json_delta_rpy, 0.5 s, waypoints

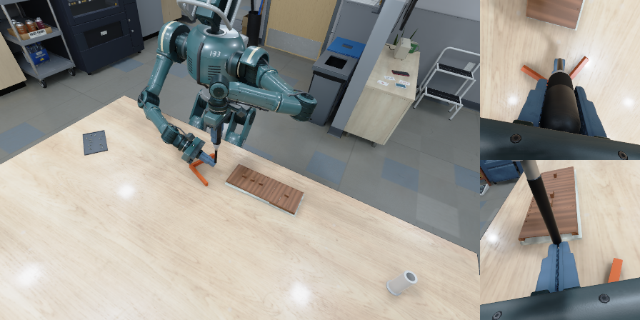R 386 233 826, -16 90 -40, 98 17 1, 1. L 382 246 977, 2 -1 -100, 100 5 2, 33. Base. Camera 1007 639 1612, -64 -29 -71, -49 87 9

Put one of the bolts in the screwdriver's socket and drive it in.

{"right": {"position": {"x": -0.7, "y": -0.5, "z": -0.2}, "rotation": {"roll": -0.4, "pitch": 0.2, "yaw": 0.0}, "grip": 0.00}, "left": {"position": {"x": -0.6, "y": 0.2, "z": 0.8}, "rotation": {"roll": 0.0, "pitch": 0.0, "yaw": -1.5}, "grip": 0.00}, "base": {"forward": 0.1, "left": -0.1, "turn_left": 0.0}}
